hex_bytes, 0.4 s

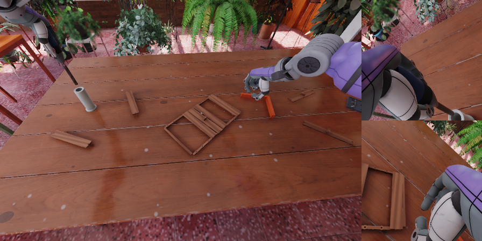R 261 347 413, 0 100 0, -29 0 96, 4, tips 17 33 106, 18 61 108, 6 43 74, -10 40 66. L -423 220 488, -1 100 -5, 34 -4 -94, 27, tips 15 -27 124, 20 -69 125, 4 -69 124, -12 -68 122. Base. Head -5 50. Camera 480, 0 77 64, 100 0 0

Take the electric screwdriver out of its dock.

800800800800800800F4C8008008008008008008008008008008008007F581E868800800800DE7800800800800800800800800800800800800800800800800800
